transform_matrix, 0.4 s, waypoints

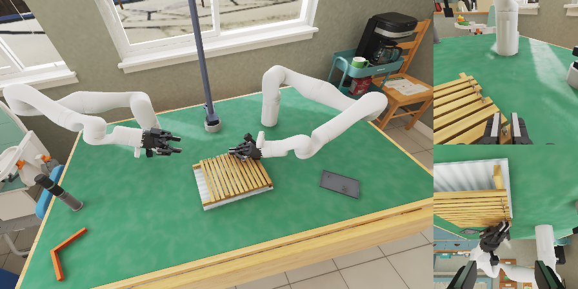R 277 -199 190, 1 87 -50, -100 1 0, 62. L 288 52 74, -48 -81 -33, -86 51 0, 10. Camera 908 -95 795, -69 8 -72, 21 97 -10
right matrix: -0.008 -1.000 0.009 0.277 -0.501 0.012 0.865 -0.199 -0.865 0.003 -0.501 0.190; gripper: 0.062
left matrix: -0.163 -0.863 -0.479 0.288 -0.284 0.506 -0.814 0.052 0.945 0.003 -0.328 0.074; gripper: 0.010

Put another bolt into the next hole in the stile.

right matrix: -0.009 -1.000 0.009 0.277 -0.501 0.012 0.865 -0.199 -0.865 0.003 -0.501 0.190
left matrix: -0.078 -0.882 -0.465 0.308 -0.402 0.455 -0.795 0.081 0.912 0.125 -0.390 0.092
